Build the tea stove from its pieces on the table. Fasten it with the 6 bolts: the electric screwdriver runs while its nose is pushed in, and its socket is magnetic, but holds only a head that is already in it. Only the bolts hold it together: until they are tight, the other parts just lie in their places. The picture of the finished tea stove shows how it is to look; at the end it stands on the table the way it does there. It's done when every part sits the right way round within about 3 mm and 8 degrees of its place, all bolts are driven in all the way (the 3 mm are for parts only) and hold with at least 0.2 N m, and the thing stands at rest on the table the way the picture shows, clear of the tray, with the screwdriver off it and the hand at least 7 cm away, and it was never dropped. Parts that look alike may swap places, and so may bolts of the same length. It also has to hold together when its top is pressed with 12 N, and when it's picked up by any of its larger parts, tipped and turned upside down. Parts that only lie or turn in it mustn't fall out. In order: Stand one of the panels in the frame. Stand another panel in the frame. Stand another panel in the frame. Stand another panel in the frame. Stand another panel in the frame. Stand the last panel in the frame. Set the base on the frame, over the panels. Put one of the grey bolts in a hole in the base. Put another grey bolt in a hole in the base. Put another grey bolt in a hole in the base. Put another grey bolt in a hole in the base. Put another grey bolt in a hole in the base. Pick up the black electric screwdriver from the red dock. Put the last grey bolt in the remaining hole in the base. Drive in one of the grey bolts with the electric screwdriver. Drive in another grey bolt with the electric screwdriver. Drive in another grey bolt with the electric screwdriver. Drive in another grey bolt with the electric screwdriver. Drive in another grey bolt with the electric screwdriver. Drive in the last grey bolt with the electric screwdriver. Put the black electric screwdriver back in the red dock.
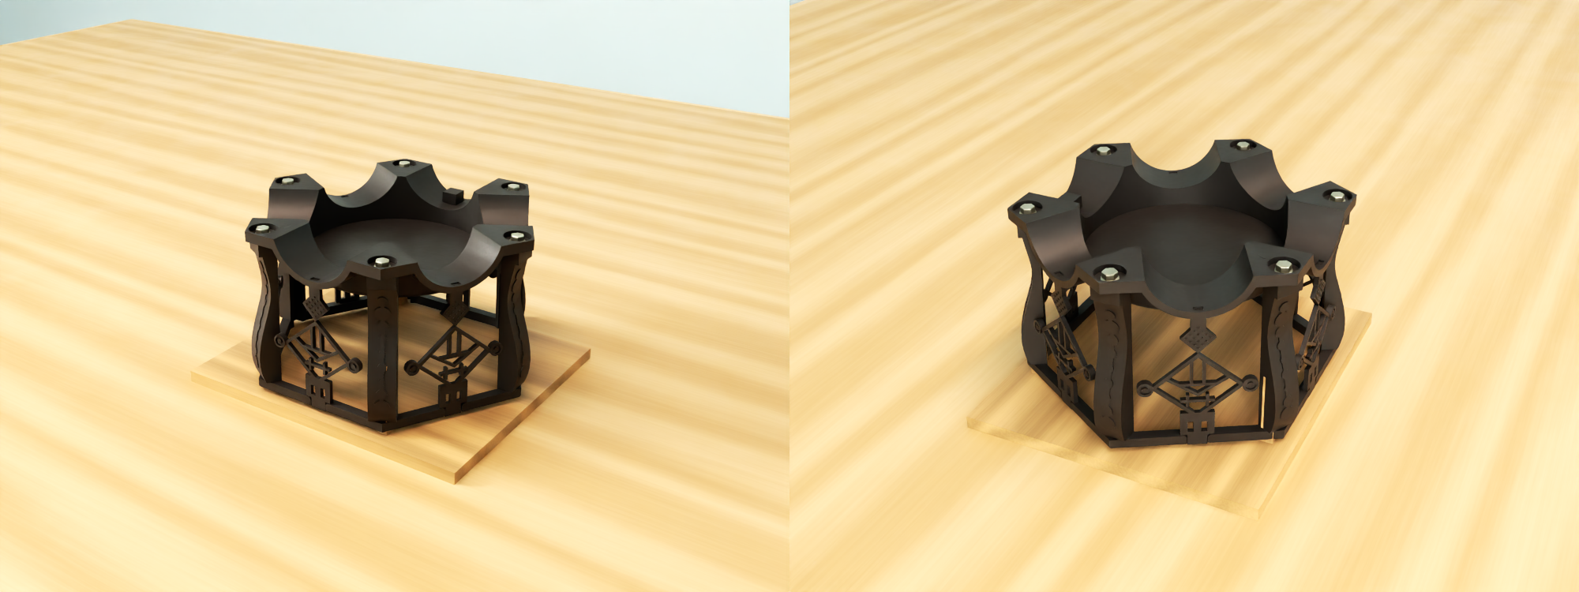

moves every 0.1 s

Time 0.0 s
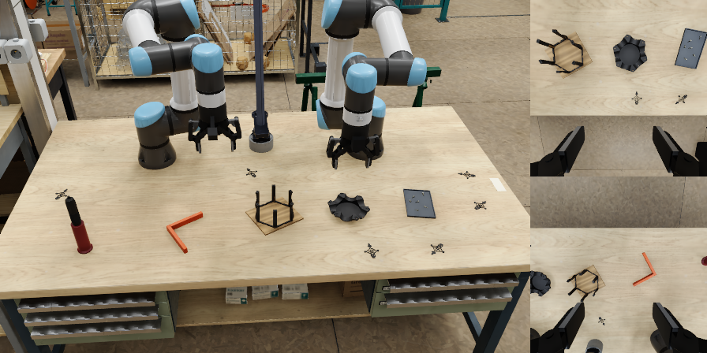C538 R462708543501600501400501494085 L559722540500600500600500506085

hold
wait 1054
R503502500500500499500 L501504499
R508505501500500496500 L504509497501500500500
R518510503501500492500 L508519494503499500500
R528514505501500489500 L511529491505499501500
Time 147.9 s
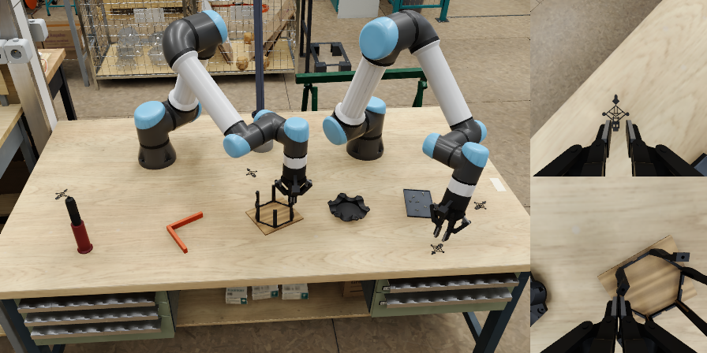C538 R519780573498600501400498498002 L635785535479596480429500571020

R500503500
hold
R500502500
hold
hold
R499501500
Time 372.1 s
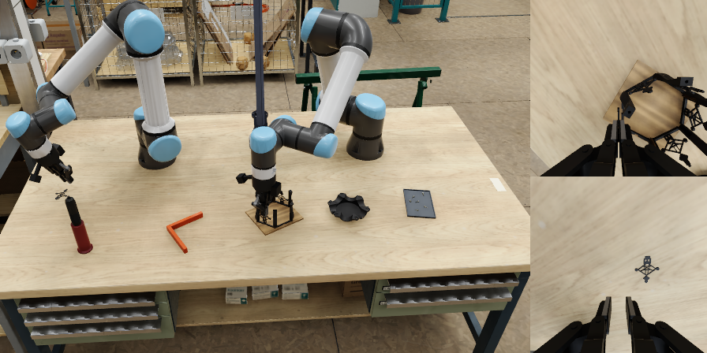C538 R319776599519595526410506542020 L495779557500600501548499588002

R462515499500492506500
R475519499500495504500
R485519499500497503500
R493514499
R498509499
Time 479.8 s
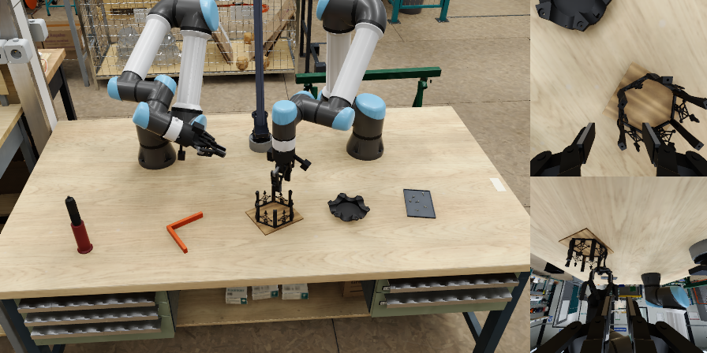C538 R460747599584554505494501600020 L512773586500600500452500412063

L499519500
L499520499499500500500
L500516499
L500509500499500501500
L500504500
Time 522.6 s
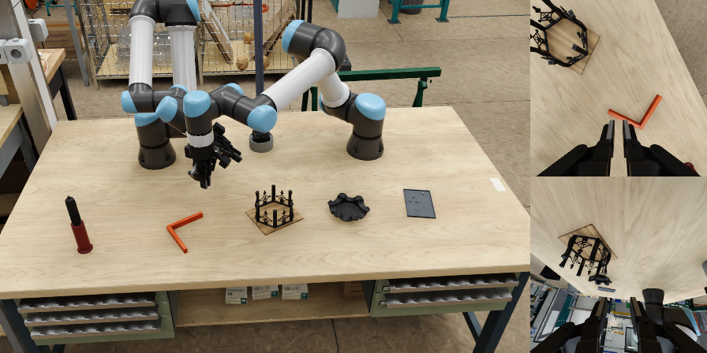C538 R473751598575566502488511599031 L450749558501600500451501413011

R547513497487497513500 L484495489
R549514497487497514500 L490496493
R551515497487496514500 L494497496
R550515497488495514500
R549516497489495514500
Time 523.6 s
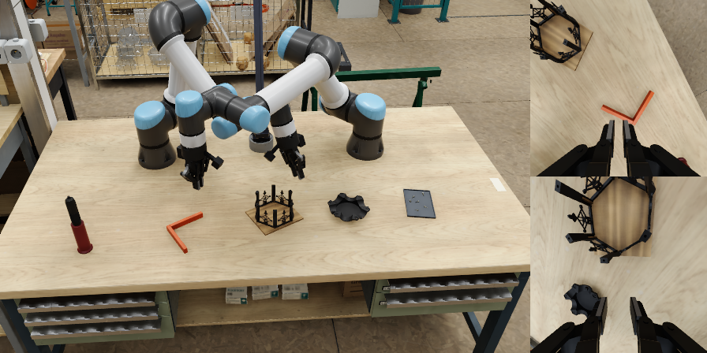C538 R527769594526595480452530582031 L444747554500600500451500413011

R549515497493493517500
R549515498493493517500
R548514497494493516500
R546514496495493516500
R537516496496494513500
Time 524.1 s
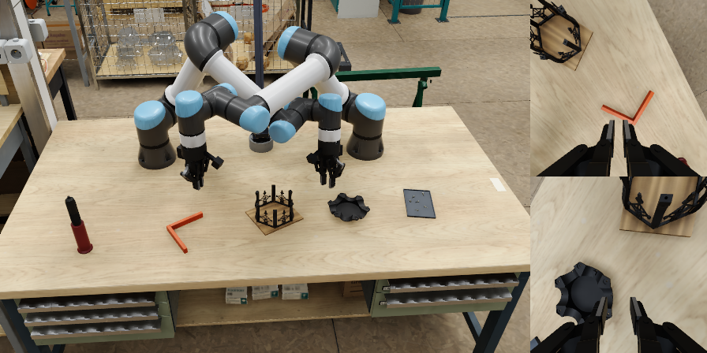C538 R553777592498596472434520572031 L444747554500600500451500413011

R525518495498496508500
R514518495499498504500
R506514496
R502508498
hold
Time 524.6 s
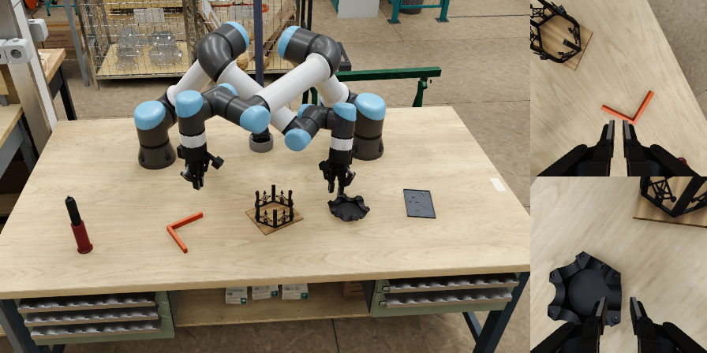C538 R558785590493596471431516570031 L445747554500600500451500413011

hold
hold
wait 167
R501503499
R502508497
R502513495499500500500
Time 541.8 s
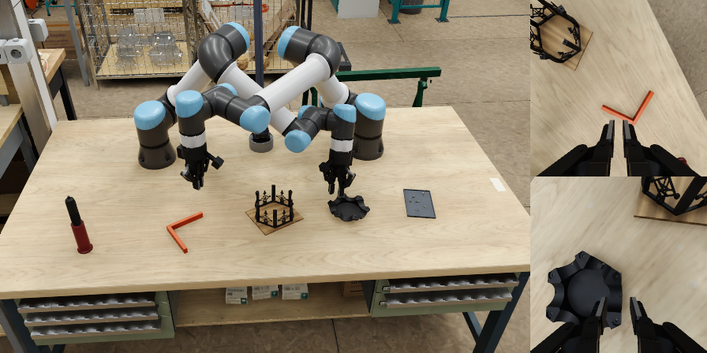C538 R558786589494596471431517570031 L444747554500600500451500413011

R502514494
R501514495
R501510497
R500506498
hold
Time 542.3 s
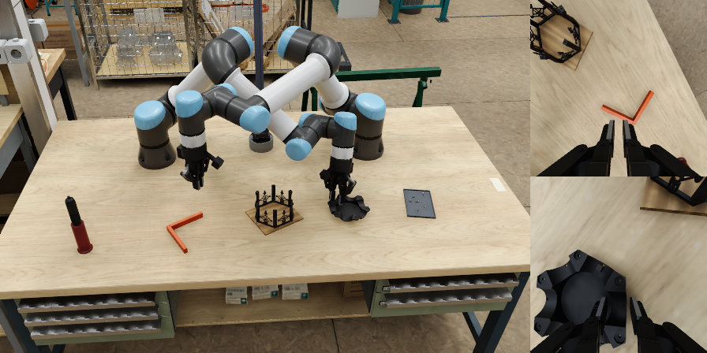C538 R559792587494595470431517570031 L444747554500600500451500413011

hold
hold
R500500500500501501481
hold
R500500500500500500500
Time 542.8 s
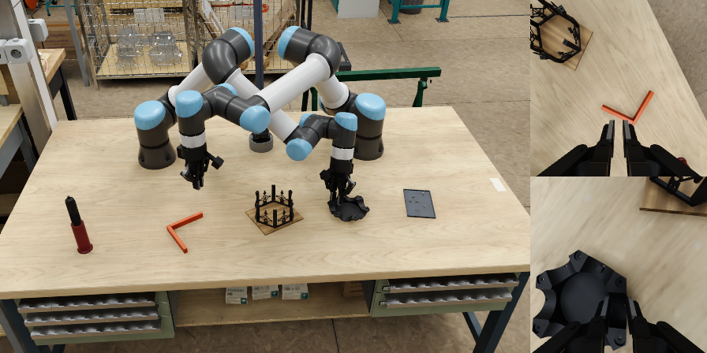C538 R559792587493595470431517571022 L444747554500600500451500413011

hold
hold
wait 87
L500500500500500500520
R499500500499497500500 L499499495500500501500
R498500498499494500500 L497497488500500503500
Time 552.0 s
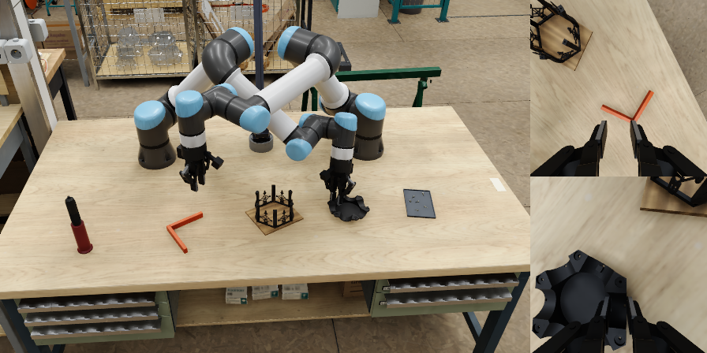C538 R559792587493595470430517569022 L444747553500600500451500413030

R496500496500488500500 L495493476500500507500
R494500494500484500500 L494489465499500510500
R494500493499482499500 L497488457499501512500
R494499492499481499500 L501487453499501513500
R494499491499480500500 L510486454499501513500
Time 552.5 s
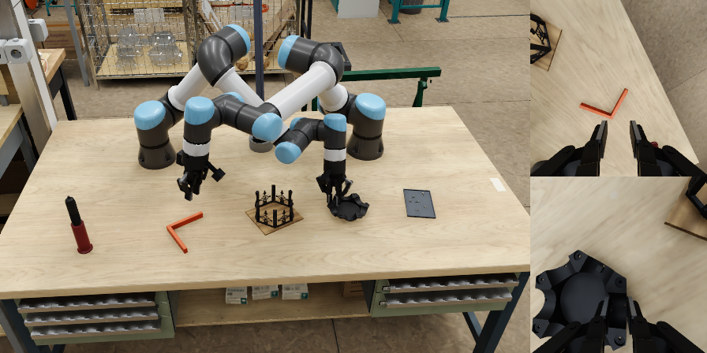C538 R556792584503595470413518546022 L442741534482598499451490413031

R495500490500480500500 L519488456498501513500
R496500491500481500500 L530489465499500509500
R497499490499481499500 L540490473
R498499490499480499500 L546492483
R499499490500480500500 L550494492
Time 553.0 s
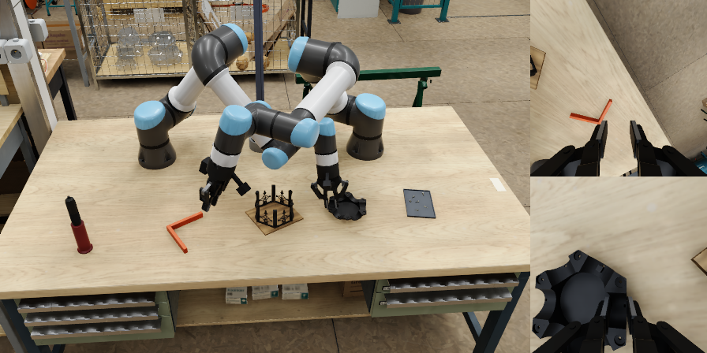C538 R554792580514595472402518513022 L457736518470595498453483414031

R500499489500481500500 L552495499
R500499490500481499500 L551497505500500500500
R500498490500481499500 L551499507
R501498489500481499500 L551499507
R503498489500480499500 L551499507
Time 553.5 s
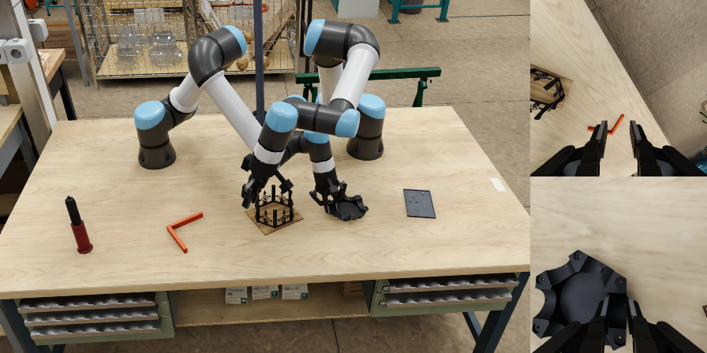C538 R554792574523595480405517472022 L488734519469595498453482414031

R503499491500480498500 L550499507
R503499492500481498500 L550499507
R503499491500481499500 L550499507
R504498492500481499500 L549499508
R505498492500481499500 L550499508
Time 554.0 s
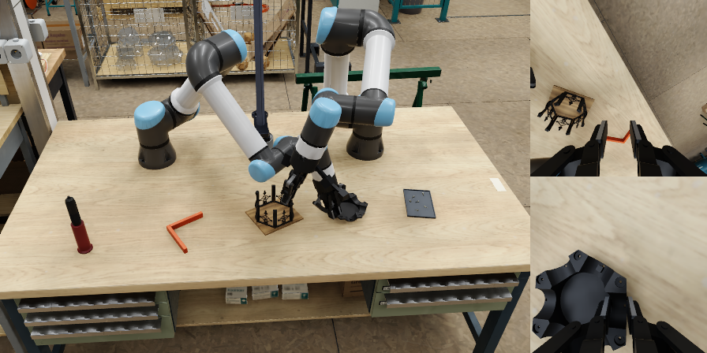C538 R556792569530595490423518439022 L516734523469595498453482414031

R505499493501481499500 L550498508
R506498494501481499500 L549498507
R505498494500483499500 L550498506
R505498495500486499500 L551500506
R504499497501490499500 L552501506
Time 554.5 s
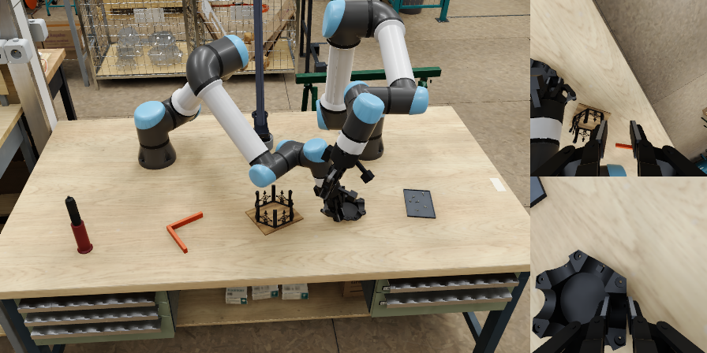C538 R559792566532595500448518417022 L543733527469595498453482414031

R503498499501493499500 L552501506
L549502509
L548504513
L545508518
L544512522
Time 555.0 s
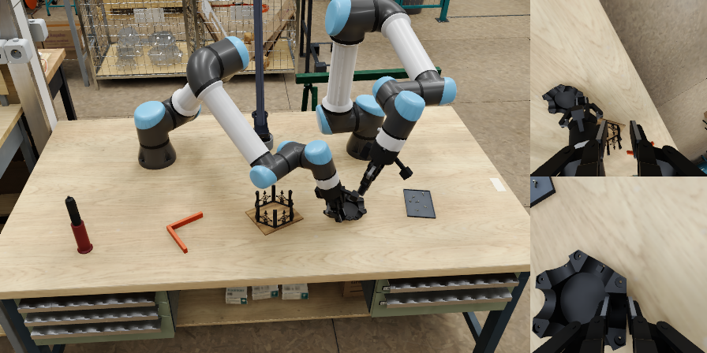C538 R560792566532595503453518414022 L568735532469595498453482414031

L537516528
L530521533
L520525536
L511528539
L502529539
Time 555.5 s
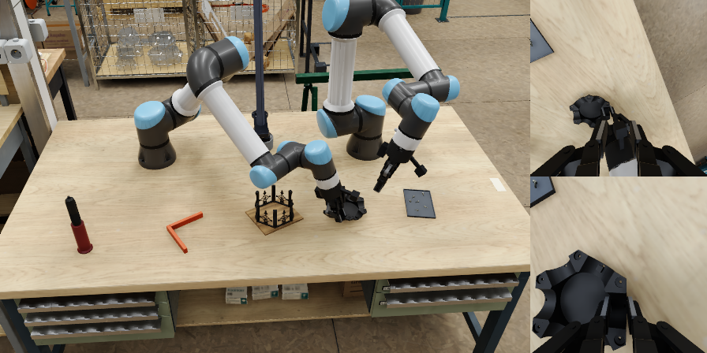C538 R560792566532595503453518414022 L585747551469595498453482414031

L497531540
L494533540
L493534540
L492533540
L492531539
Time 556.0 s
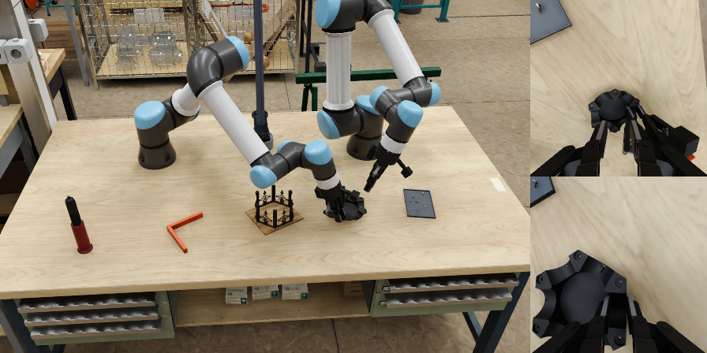C538 R560792566532595503453518414022 L582766574469595498453483414031

L493529537
L494529534
L494526525
L494524515
L495518507
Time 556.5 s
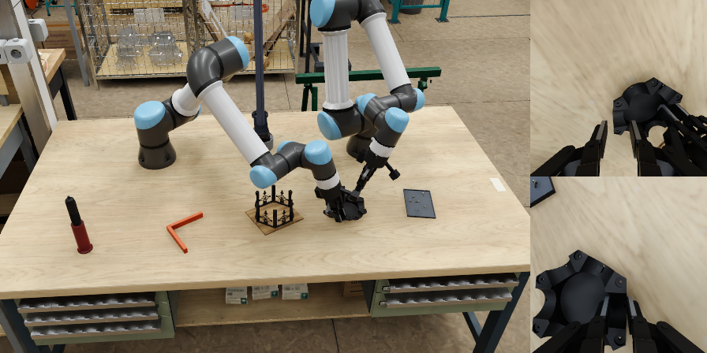C538 R560792566532595503453518414022 L578779588469595498453483414031

L497512502
L499506500
hold
hold
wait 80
L499500500
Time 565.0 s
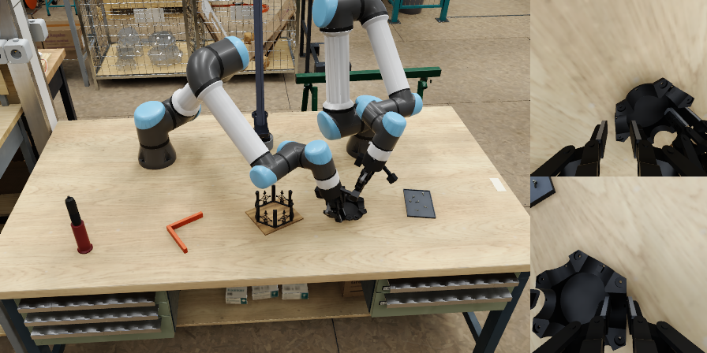C538 R560792566532595503453518414022 L577784589469595498453483414031

L497505499
L495511499500501499500
L494514499
L493514499500501499500
L494512499
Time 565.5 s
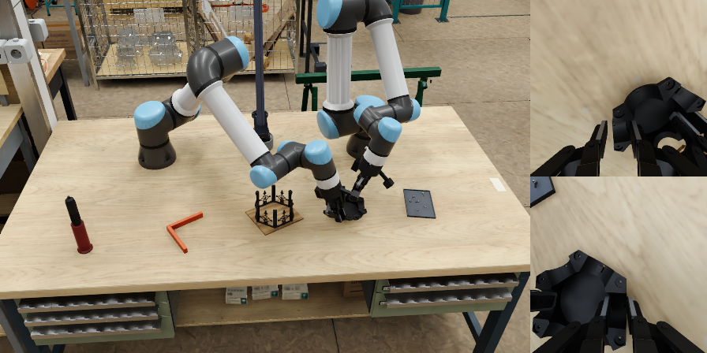C538 R560792566532595503453518414022 L575789589471596499451484414031

L497509500
hold
L500501500
hold
L500500500500500500481
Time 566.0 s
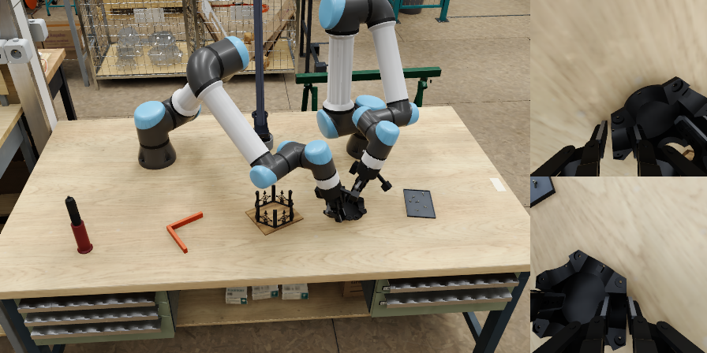C538 R560792566532595503453518414022 L574792589471596499451484414031

hold
hold
hold
hold
hold
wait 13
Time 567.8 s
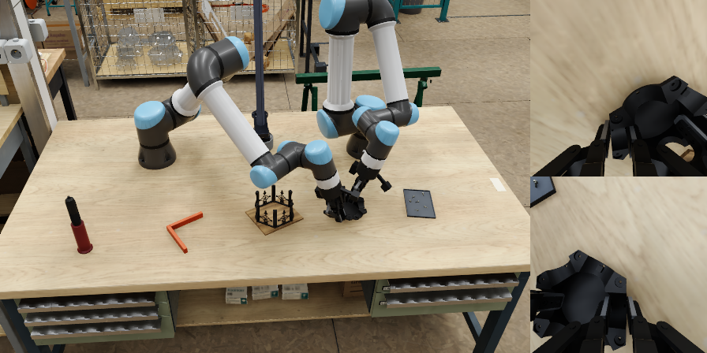C538 R560792566532595503453518414022 L574792589471596499450484415022

R499495499 L500496500
R498491499 L500492500
R496483499 L498484499
R493476500 L496477499
R487471500 L490472498
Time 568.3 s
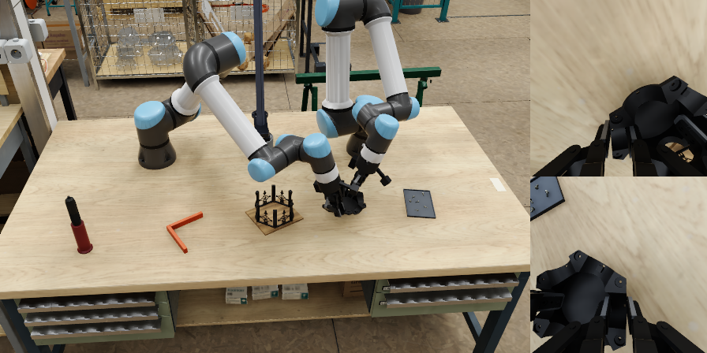C538 R558784566532595502453518414022 L572784589471596499450484415022

R480470499501499500500 L484470498
R476470498 L480470498
R475472498 L477471498500498500500
R472475498 L475474498
R469478498 L473476497
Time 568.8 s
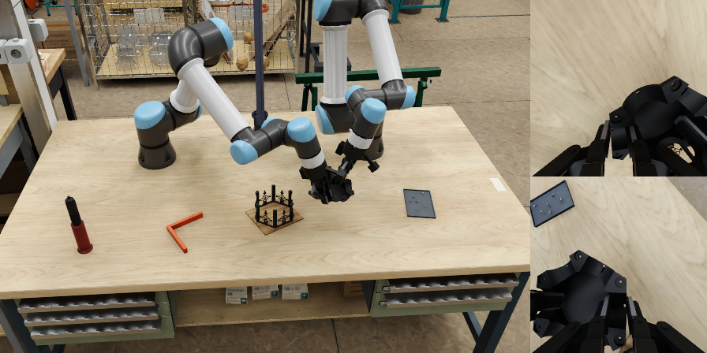C538 R545769564533594502453518413022 L559769588472596499451485414022

R467484498 L471482497
R465488498 L468487497
R464493498 L466493496
R465496498 L465497496
R465499498500499501500 L465500497498499502500
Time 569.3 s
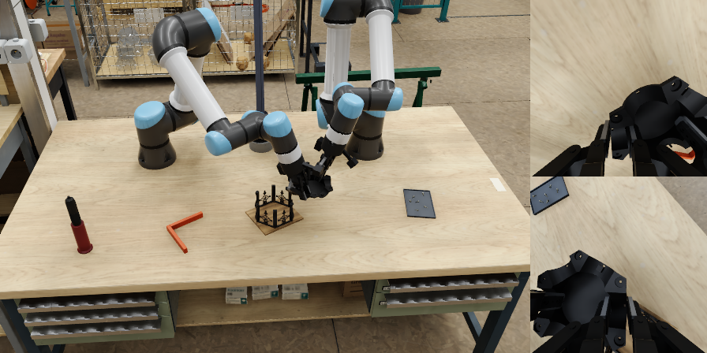C538 R527765563533595502454518413022 L541765586472596499451485414022

R465498498499499501500 L465499497497499502500
R464497498499499502500 L465499497497499502500
R464497497 L465499496497499502500
R463498497499500502500 L465500496497499502500
R464499497 L466501497498499502500
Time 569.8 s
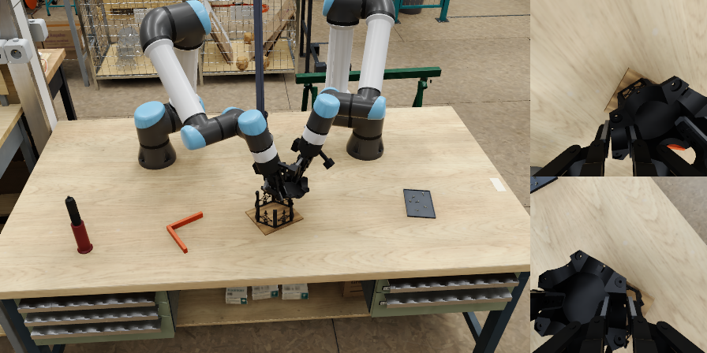C538 R507764562531595499454514413022 L521766585470595495452480415022

R469501497499499502500 L470504497498499502500
R475504497499499502500 L475508497497499502500
R483508498498500502500 L482512498497499502500
R491510499 L490513498498499502500
R496509500 L496511500
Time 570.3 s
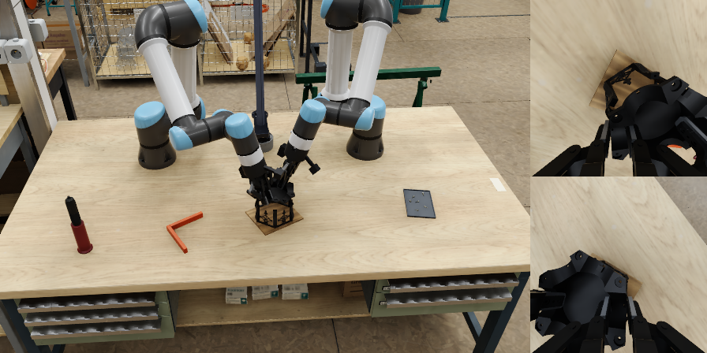C538 R497768561528596496454510412022 L511771584467594492453476415022

R499506500500500500500 L499507500499500501500
R500503501
hold
hold
R500499500 L500499499
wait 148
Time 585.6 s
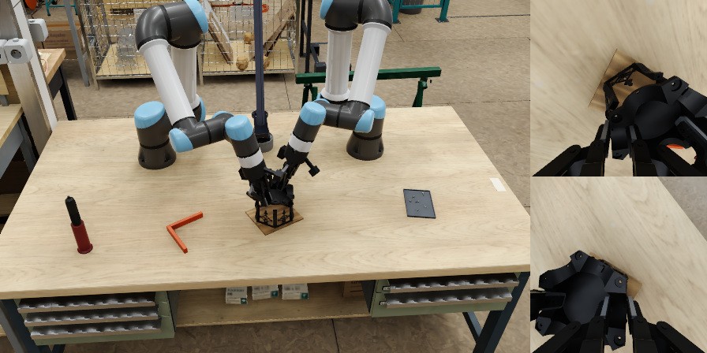C538 R497770561528596496454510412022 L511773584467594491453476415022

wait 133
R499501500 L499501499500500500500
R498503499502500499500 L498503498501500499500
R499504499 L498504499
R500504499501500500500 L499505500
R500503500 L500505500
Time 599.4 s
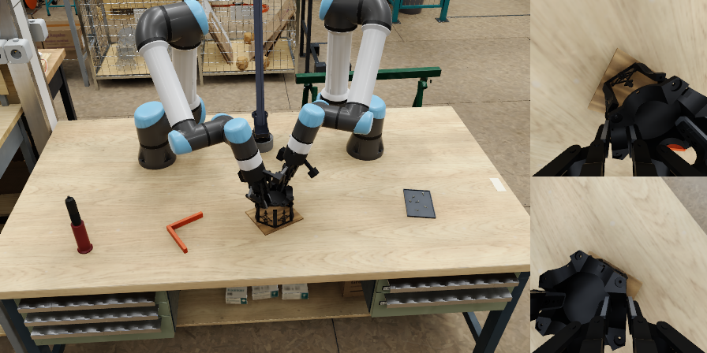C538 R497772560528596497454511412022 L510774584468594492453477415022

R500503500 L500504500
R500502500 L500503500
R500501500
R500500500 L500501499
hold
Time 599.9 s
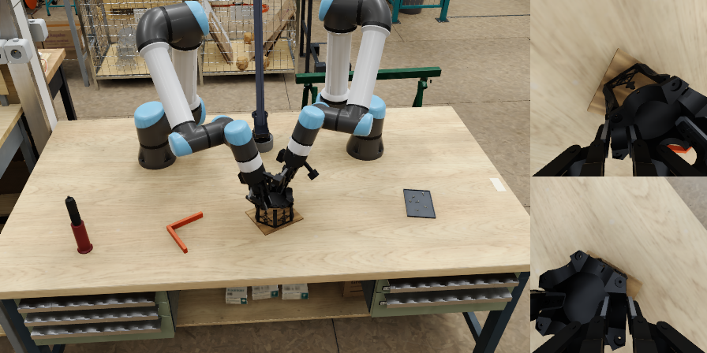C538 R497773560528596497454511412022 L510776583468594492452477415022

L501500500
L501500500500500500500
R500499500
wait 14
L500500500
R499500500
R500501501 L500501500
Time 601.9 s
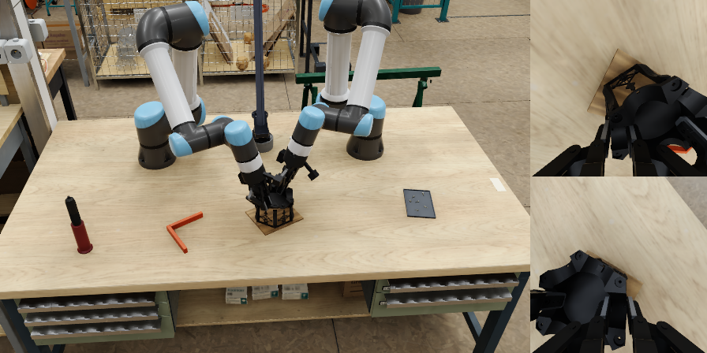C538 R497773560528596497454511412022 L511776583468594492452477415022

L500501500
R500500500
R500501500 L500500499
L500501500
R500501500
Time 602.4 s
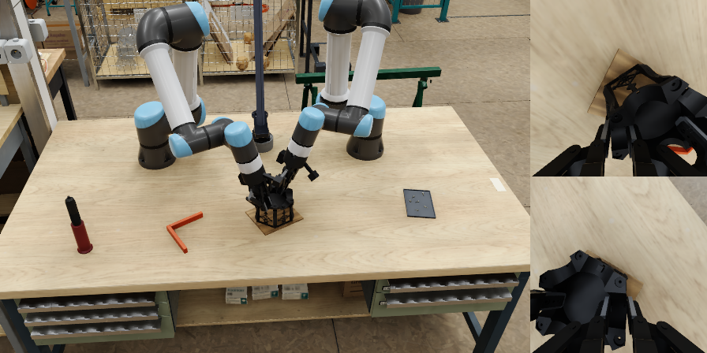C538 R497774560529596498454512412022 L511777583468594493452477415022

hold
hold
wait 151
L501500500
R501498501 L501500501
R501498501500499500500 L501500501500499500500
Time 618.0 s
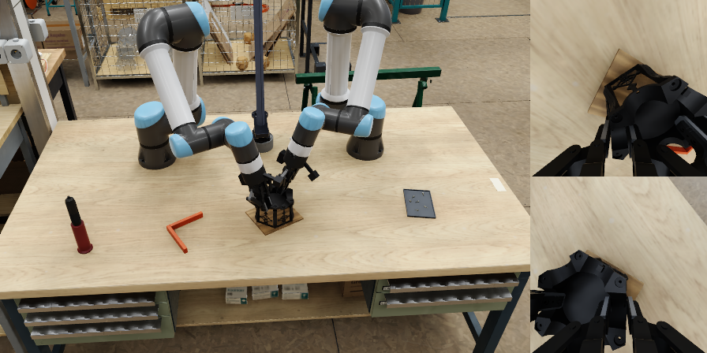C538 R497774560528596497454511412022 L511777584468594492452477415022

R500499500
R500501500502500499500 L501500500502500499500
hold
R499501500502499499500 L500500500502500499500
R499501500502499499500 L500500500502499499500
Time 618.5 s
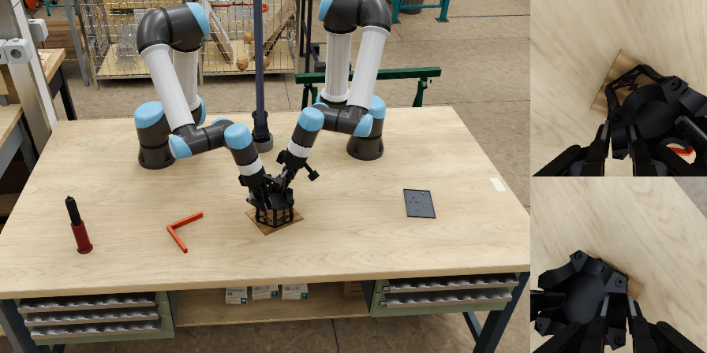C538 R497775560529596499454513412022 L511777584469595494452479415022

R499501500502500499500 L500500500502500499500
R500500500502500499500
R500500500 L500500500501500499500
hold
hold
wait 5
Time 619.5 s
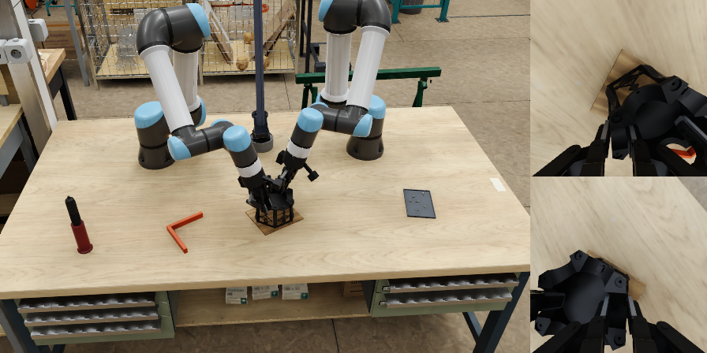C538 R497776560530595502454516412022 L511777584470595496452482414022

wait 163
L500501500
R499500500
R500500500501500499500 L500501500501500500500
R500501500
R500501500502500499500 L500501500501500499500
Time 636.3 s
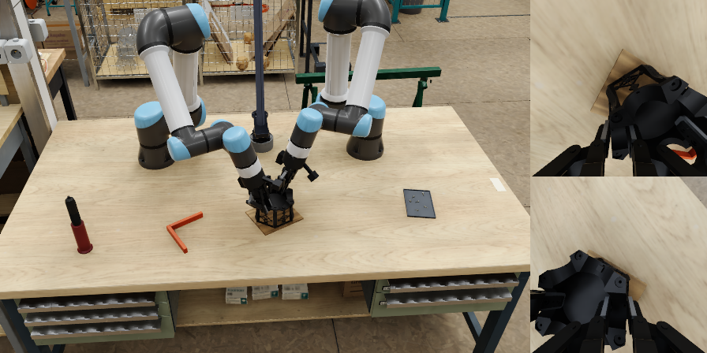C538 R497776560531595503455517413022 L511777584471596497452483414022

R500502500502500499500 L500501500502500499500
R500502500 L500502500
R500503500501500499500
hold
hold
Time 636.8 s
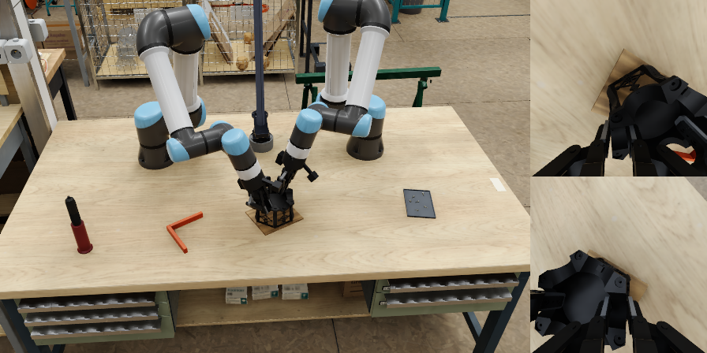C538 R497777560532595505455520413022 L511777584472596499452485414022

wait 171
R500499500 L500501500
R500498500 L500500500
L500499500
R500497500
hold
R500498500 L500499500500501500500
